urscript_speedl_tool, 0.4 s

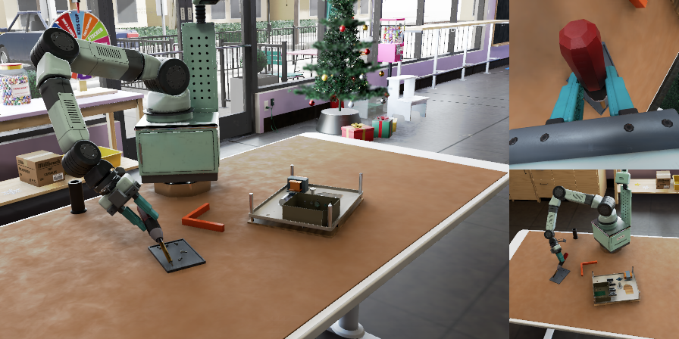R -282 503 1198, 67 75 1, 74 -66 13, 31. Camera 572, -1 30 95, 100 2 0

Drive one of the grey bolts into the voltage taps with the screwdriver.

speedl(in_tool([0.039, 0.000, -0.026, 0.00, 0.00, 0.00]), a=5)
rq_move(255)
